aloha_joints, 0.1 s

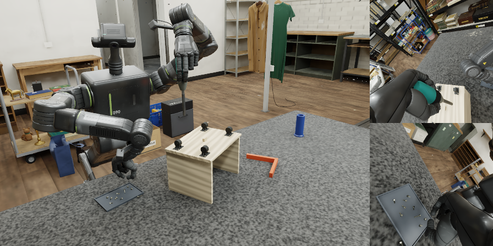R joints 108 28 -108 86 -62 104 27, 458 -165 47, 1 11 -99, -88 -46 -6, 1, tips 17 35 107, 18 59 108, 7 43 74, -10 40 66, -21 39 59. L joints 140 24 -92 77 106 -79 27, 541 46 403, -1 0 -100, -87 50 1, 29, tips 16 -23 125, 24 -66 125, 7 -67 125, -10 -43 56, -22 -42 51. Torso joints 171. Base. Camera 1336 -492 600, -77 53 -35, 57 82 -4
[2.451, 0.420, -1.600, 1.341, 1.855, -1.377, 0.475, 0.30, 0.016, -0.023, 0.125, 0.024, -0.066, 0.125, 0.007, -0.067, 0.125, -0.010, -0.043, 0.056, -0.022, -0.042, 0.051, 1.893, 0.486, -1.878, 1.502, -1.079, 1.821, 0.467, 0.01, 0.017, 0.035, 0.107, 0.018, 0.059, 0.108, 0.007, 0.043, 0.074, -0.010, 0.040, 0.066, -0.021, 0.039, 0.059, 0.171, 0.000, 0.000, 0.000]

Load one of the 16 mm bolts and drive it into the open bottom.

[2.444, 0.420, -1.603, 1.344, 1.853, -1.372, 0.476, 0.15, 0.018, -0.050, 0.116, 0.021, -0.052, 0.120, 0.006, -0.055, 0.121, -0.010, -0.042, 0.056, -0.021, -0.041, 0.051, 1.906, 0.404, -1.997, 1.477, -1.097, 1.806, 0.455, 0.01, 0.017, 0.035, 0.107, 0.018, 0.058, 0.108, 0.006, 0.042, 0.073, -0.010, 0.040, 0.066, -0.021, 0.039, 0.059, 0.174, 0.000, 0.000, 0.000]
